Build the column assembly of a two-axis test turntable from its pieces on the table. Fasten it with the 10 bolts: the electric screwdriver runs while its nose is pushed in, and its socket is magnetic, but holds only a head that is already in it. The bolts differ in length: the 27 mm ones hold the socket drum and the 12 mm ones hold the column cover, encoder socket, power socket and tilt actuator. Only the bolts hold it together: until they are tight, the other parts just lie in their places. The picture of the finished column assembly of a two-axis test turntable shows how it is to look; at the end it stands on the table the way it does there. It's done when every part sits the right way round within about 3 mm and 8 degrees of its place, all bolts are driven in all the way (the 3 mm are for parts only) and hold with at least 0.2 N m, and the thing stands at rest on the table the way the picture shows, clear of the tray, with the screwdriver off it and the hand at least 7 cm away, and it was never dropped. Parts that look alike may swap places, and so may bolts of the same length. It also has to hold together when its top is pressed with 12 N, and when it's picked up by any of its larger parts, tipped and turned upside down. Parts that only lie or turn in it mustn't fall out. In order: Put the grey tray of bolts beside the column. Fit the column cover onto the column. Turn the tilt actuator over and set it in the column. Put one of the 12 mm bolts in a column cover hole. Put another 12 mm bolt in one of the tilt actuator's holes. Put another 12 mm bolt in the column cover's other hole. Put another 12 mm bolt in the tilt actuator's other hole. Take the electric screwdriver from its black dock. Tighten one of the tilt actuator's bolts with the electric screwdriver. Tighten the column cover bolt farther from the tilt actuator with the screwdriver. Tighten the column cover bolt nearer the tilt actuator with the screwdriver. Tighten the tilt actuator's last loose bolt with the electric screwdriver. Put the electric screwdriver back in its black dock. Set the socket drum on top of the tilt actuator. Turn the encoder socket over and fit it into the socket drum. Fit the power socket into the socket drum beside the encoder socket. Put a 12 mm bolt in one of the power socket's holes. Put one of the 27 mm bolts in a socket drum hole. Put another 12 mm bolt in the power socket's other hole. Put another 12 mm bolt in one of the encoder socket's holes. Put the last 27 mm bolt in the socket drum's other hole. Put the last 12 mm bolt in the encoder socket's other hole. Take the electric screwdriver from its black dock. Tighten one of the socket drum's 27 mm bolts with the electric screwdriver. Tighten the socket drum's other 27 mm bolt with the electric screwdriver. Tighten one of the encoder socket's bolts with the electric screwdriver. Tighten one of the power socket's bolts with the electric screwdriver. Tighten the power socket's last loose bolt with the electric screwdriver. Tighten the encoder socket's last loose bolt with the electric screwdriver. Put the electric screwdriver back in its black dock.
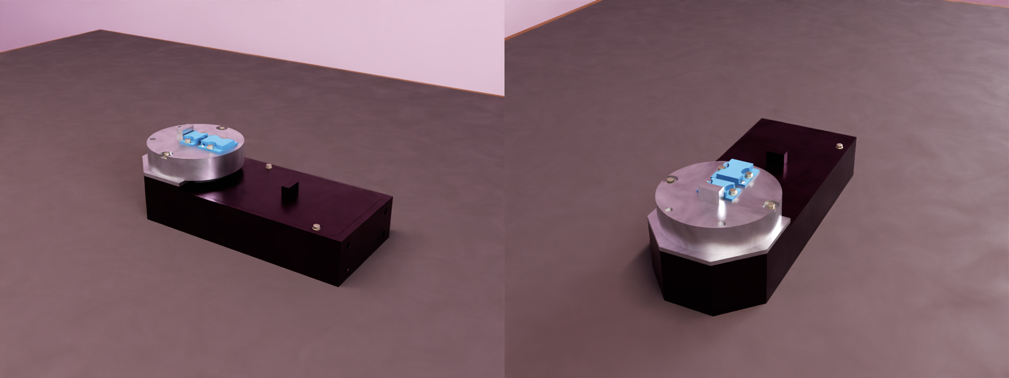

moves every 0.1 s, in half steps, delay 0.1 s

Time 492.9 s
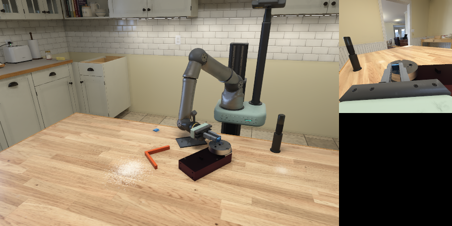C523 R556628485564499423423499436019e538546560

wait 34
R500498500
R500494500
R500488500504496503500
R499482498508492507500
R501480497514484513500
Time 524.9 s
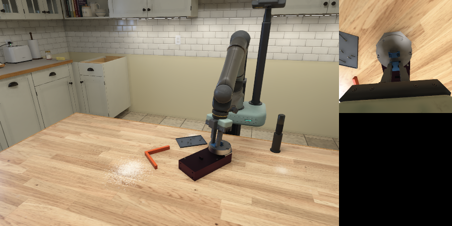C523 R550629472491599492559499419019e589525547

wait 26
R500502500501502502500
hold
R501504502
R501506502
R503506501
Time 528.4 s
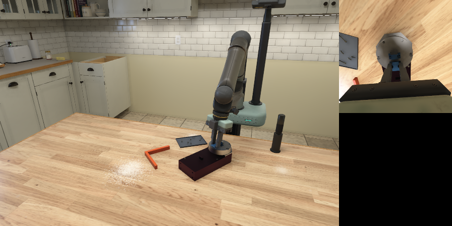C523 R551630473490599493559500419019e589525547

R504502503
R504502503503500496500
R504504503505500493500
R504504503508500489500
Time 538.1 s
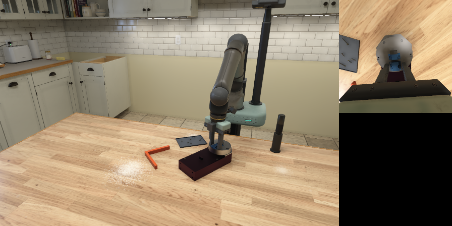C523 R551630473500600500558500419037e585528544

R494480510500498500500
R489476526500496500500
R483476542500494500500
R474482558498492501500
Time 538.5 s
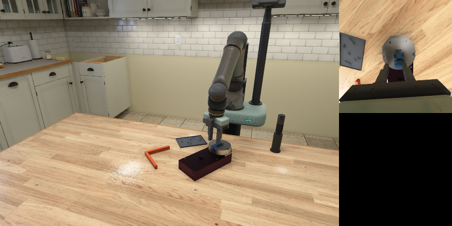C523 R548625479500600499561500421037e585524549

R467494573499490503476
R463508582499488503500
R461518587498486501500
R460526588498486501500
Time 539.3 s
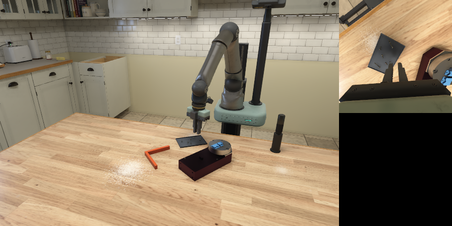C523 R531637516497600496575500434013e577515565

R478550549498492501500
R483544533498494501500
R492534520
R497522511
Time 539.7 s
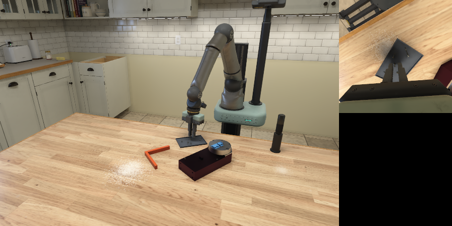C523 R528645522497600495578499437013e571517565

R499512503
R500506500
hold
hold
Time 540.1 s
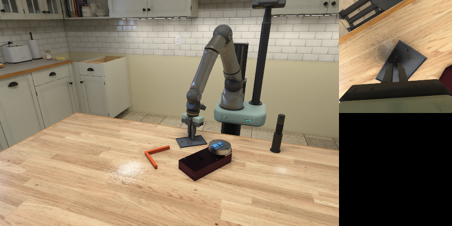C523 R528647523496600495577499437013e570518565

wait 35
R500504500500498500500
R502506499
R502508499
R500508500
R499506498501498502500
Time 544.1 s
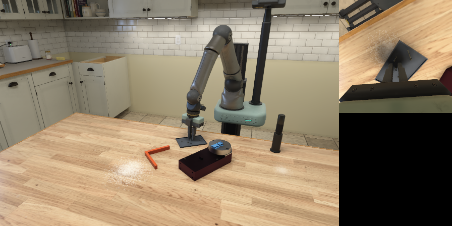C523 R528649522496600495578499437013e570519564

R499506498
R500504500500500500500
hold
hold
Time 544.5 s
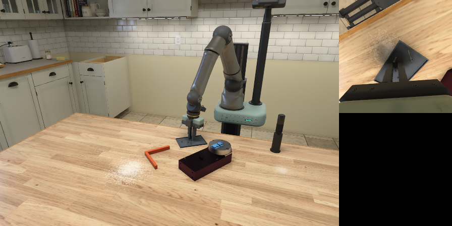C523 R528649522496600495578500438013e569519563

R500502500500500500487
hold
hold
hold
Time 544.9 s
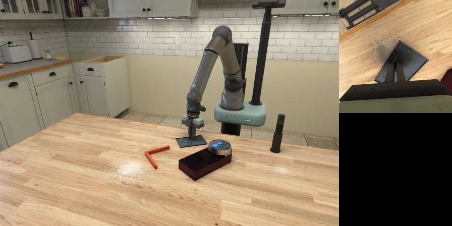C523 R528649522496600495578500438006e569519563

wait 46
R501498502
R500492500500502500500
R503482496504506498500
R504474491506512495500
R507464483511520490500
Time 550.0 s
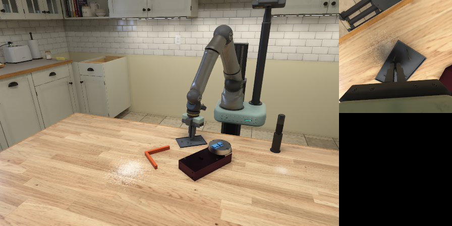C523 R529645521499600498574500432006e571518564

R512460476512530485500
R518460469515538481500
R519462466517542476500
R519466463516544474500
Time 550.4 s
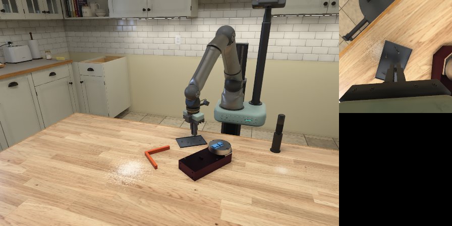C523 R533636514516598508550499414006e573520559

R520470460513544473500
R519474459511544472500
R518476460508544471500
R518476461505544470500
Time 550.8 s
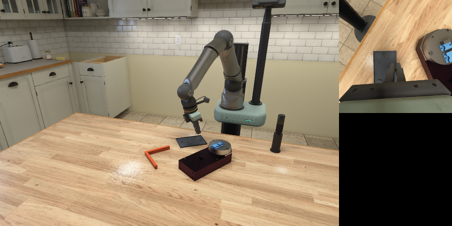C523 R537629504539592506518499402006e568526555

R518476461502546470500
R518478460500546469500
R518482460498544470500
R518482460494544470500
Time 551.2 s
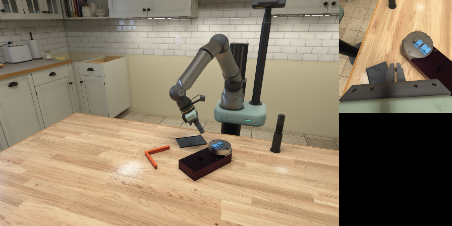C523 R541624495559580489483499401006e563529554

R518484460492546471500
R517486458490546471500
R517488458486544473500
R518490457485544474500
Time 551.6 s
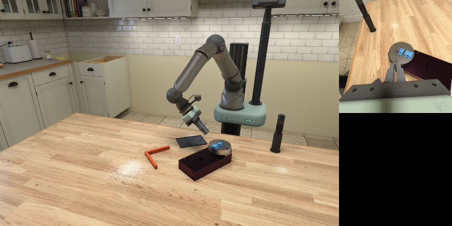C523 R545621486566564460450498413006e559529557

R520492456483544475500
R518498457482544478500e498494510
R516504461482540482500
R513512469484532486500
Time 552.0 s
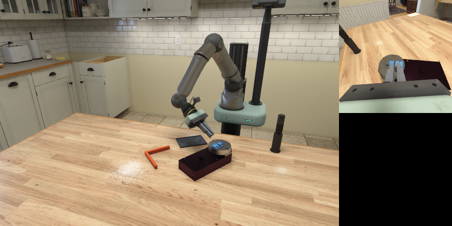C523 R549621477559548436427498431006e558528559

R507518478488524490500
R504516487493514495500
R504512494496506497500
R502510499
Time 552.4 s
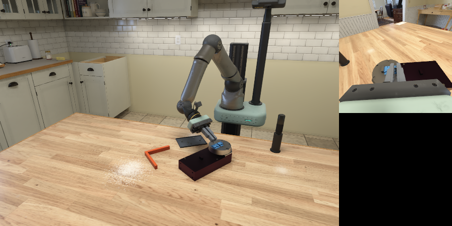C523 R550625474553541426419499441006e556530559

R502506499
R500502500
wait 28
R500502500
R501504502
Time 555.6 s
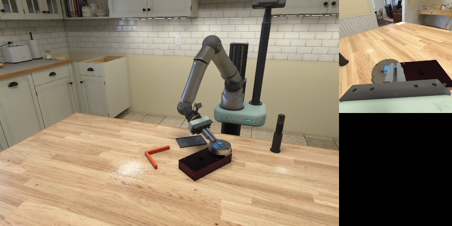C523 R550625474553541426419499441006e556530558

R501506502
R500504500
R500504500
R502502499
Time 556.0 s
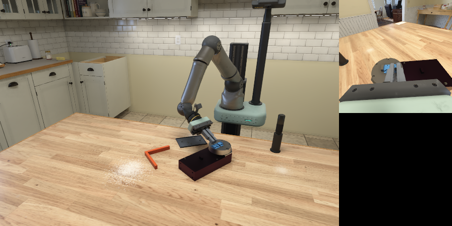C523 R550626474553541426419499441006e555531558

R501502497
R503502496
hold
R500502500
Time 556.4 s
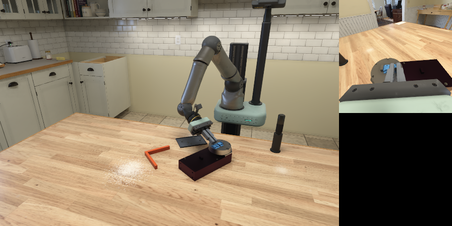C523 R550626474553541426419499441006e555531558

R500502500498500501500
R498502501497500499500
R498500501496500497500
R500500500495500496500
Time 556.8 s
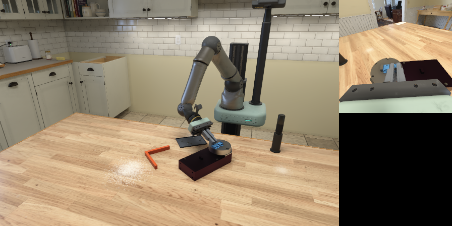C523 R550627474553540425419498441006e554532558

R501500502493500495500
R499502503489500492500
R498502501489500492500
R498502501490500494500
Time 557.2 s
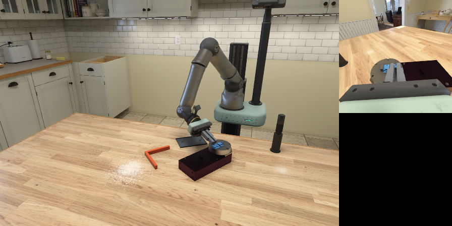C523 R550627474555531423419498441006e551535558

R498502501492500493500
R501502502493500495500
R501504502494500496500
R500502500
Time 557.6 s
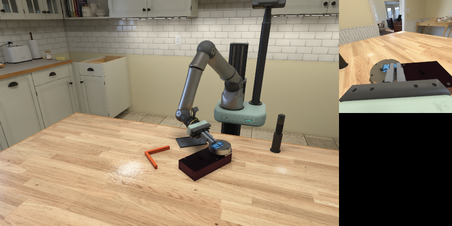C523 R549628475556525421419498442006e548537558

hold
hold
hold
hold
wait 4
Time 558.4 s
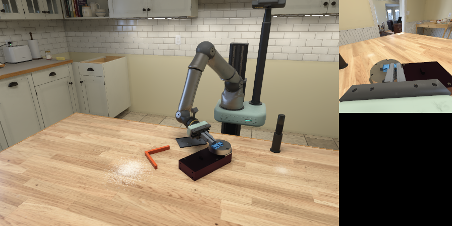C523 R549628474556524421419498442006e548538558

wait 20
R500500500500500500515
R500500500500500500506
hold
hold
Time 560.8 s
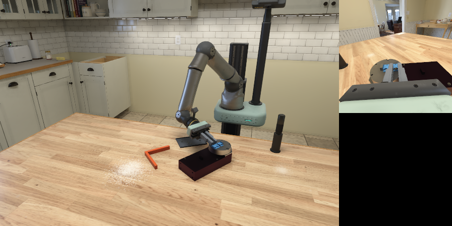C523 R549628474556524421419498442012e548538558

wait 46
R500498500
R499496503
R496492506503500501504
R492486511506504504500
